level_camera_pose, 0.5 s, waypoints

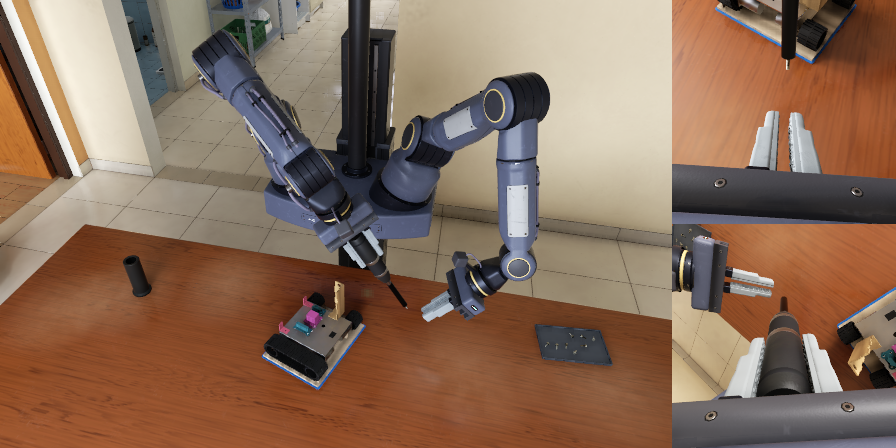R 55 647 711, 48 87 1, -82 46 -35, 32. L 192 820 710, -73 69 -1, 3 5 100, 9. Base. Camera 915, -1 62 78, 100 1 0
R514662428548587501418546465032 L548705427427569499503505600009 B500500500

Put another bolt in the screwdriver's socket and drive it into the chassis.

R501646428533594501407533485000 L573709424448586500549530582009
